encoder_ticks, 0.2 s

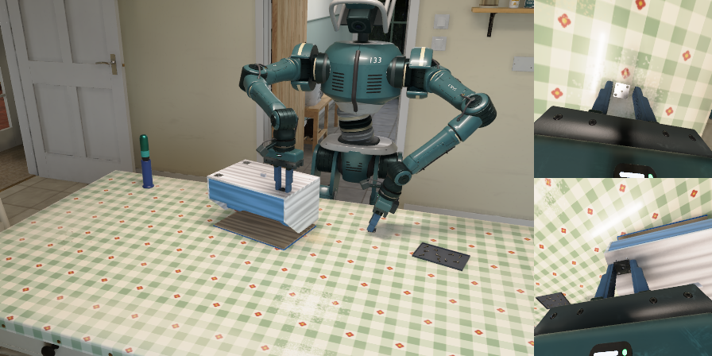R joints 91 19 -106 62 -81 76 58, 582 -127 203, 1 1 -100, -28 -96 -1, 26. L joints 78 37 -125 97 -91 34 -34, 385 124 25, -6 -34 -94, -100 1 6, 36. Torso joints 464. Base. Camera 1869 270 757, -88 -31 -36, -33 94 0
3081,2259,841,2749,1121,2915,2707,26,2937,2468,628,3150,1017,2437,1664,36,464,0,0,2048

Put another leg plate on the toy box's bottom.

3076,2255,840,2741,1120,2912,2704,23,2937,2468,628,3151,1015,2436,1665,36,464,0,0,2048
